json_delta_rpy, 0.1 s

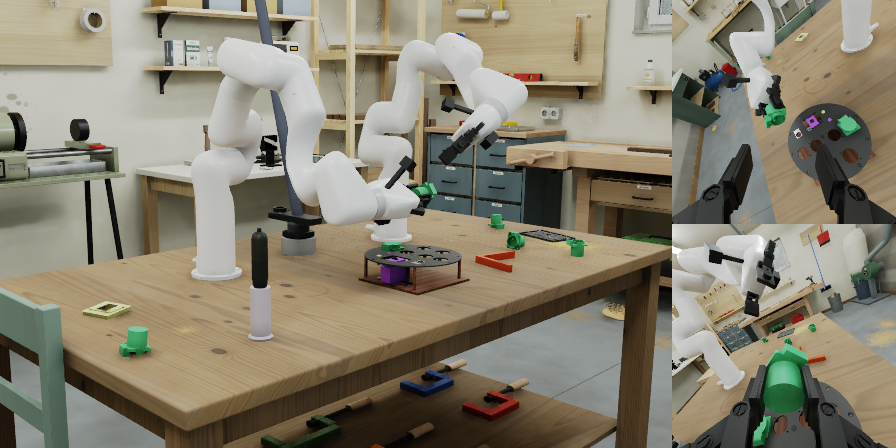R 495 -78 225, -4 100 0, 90 3 -44, 35. L 478 85 317, -6 -85 -52, -81 35 -47, 66. Camera 1681 -1496 498, -70 69 -18, 70 72 0

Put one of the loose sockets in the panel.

{"right": {"position": {"x": -3.6, "y": 12.1, "z": 9.4}, "rotation": {"roll": 5.1, "pitch": 1.0, "yaw": -0.3}, "grip": 0.00}, "left": {"position": {"x": 2.3, "y": -4.4, "z": 0.1}, "rotation": {"roll": -1.7, "pitch": 1.2, "yaw": 1.8}}}
